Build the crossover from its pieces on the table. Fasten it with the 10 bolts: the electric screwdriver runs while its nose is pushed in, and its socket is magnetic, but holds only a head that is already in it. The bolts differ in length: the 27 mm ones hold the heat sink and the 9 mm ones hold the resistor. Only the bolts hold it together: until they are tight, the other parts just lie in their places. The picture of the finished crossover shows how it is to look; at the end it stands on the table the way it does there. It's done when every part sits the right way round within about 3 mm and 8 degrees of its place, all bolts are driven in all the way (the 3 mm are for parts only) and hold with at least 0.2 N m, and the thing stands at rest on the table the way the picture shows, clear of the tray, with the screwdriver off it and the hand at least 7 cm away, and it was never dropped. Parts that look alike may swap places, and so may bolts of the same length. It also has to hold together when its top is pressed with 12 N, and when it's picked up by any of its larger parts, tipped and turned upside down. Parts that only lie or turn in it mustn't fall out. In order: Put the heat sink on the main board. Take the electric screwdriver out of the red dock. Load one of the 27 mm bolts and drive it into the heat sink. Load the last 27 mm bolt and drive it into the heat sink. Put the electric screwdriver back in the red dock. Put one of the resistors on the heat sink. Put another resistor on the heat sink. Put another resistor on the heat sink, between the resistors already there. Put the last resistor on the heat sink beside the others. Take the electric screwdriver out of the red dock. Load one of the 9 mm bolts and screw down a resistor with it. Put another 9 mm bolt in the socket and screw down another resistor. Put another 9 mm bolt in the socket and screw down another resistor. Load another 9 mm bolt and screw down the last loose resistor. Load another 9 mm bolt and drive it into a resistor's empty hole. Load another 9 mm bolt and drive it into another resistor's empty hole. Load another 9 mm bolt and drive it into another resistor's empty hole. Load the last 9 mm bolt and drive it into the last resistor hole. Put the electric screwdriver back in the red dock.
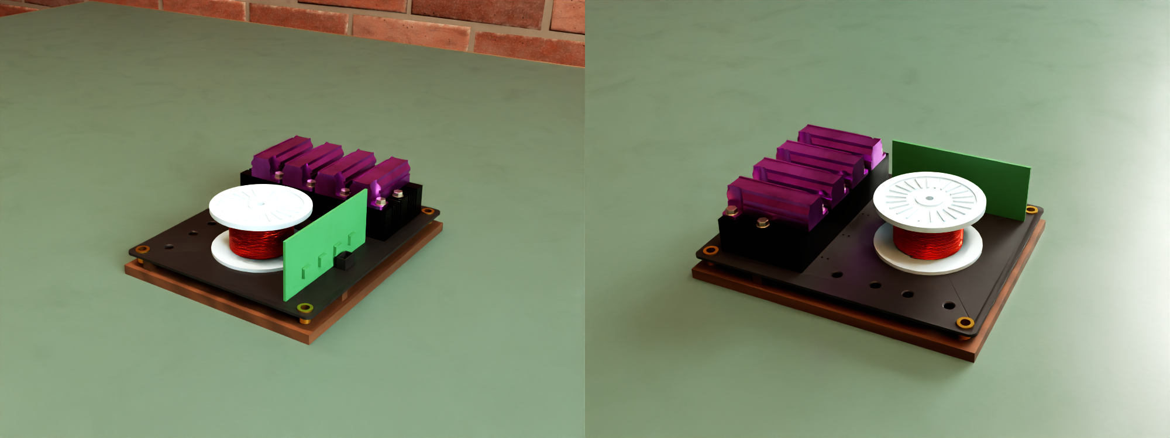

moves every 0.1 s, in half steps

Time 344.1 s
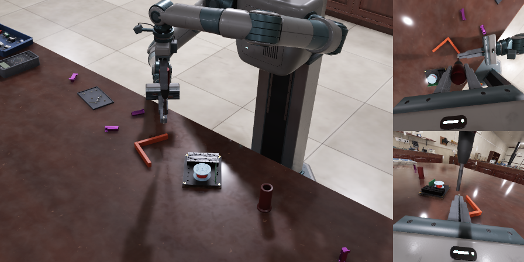C537 R474784643509522403400500491001e463790791 L475746643501600500502500600038e551672606

R503496502500488500500
hold
R502498501500496500500
hold
hold
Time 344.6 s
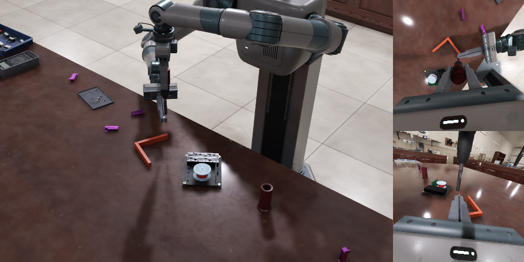C537 R474784643513522403401500487001e456782792 L475746643501600500502500600038e551672606

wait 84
R504496500
R504494500e492494498
R507492499e489490496
R509490500
R512488500e489490496
